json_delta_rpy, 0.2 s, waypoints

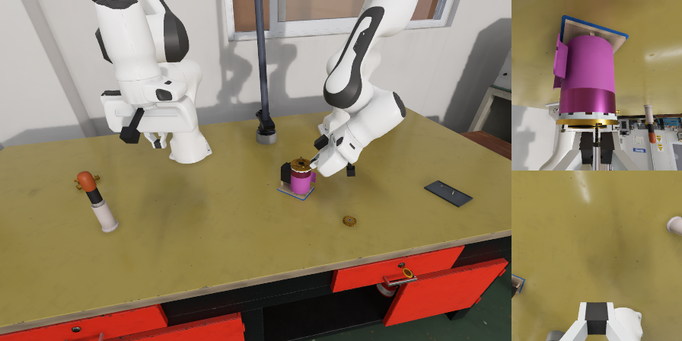R 501 -367 291, 0 0 -100, -28 -96 0, 0. L 437 64 130, -31 -61 -73, 89 -45 0, 6. Camera 1067 -222 563, -82 12 -56, 18 98 -4

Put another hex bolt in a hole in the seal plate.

{"right": {"position": {"x": -0.2, "y": 0.2, "z": 0.9}, "grip": 0.01}, "left": {"position": {"x": 0.2, "y": 0.0, "z": -2.2}, "rotation": {"roll": -0.2, "pitch": 0.0, "yaw": -0.1}, "grip": 0.04}}
